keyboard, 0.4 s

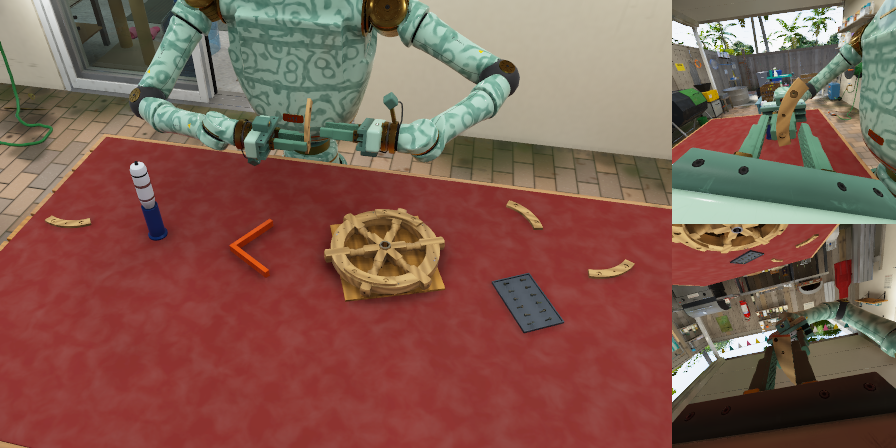R -79 724 1053, 97 0 -23, 23 1 97, 22. L -23 686 1046, -98 0 22, 21 33 92, 42. Base. Camera 985, -1 68 73, 100 1 0

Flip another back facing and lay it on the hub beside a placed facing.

R> x22 L> a28 w7
